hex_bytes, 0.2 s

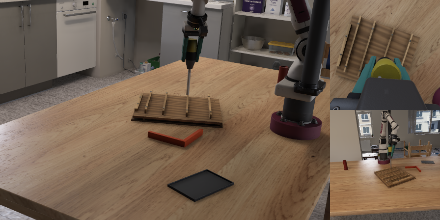R 114 363 1649, -5 95 30, 99 0 16, 38. Camera 567, 2 32 95, 100 -6 0

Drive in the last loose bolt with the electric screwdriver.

A0B87C89A7DB7F4849A79
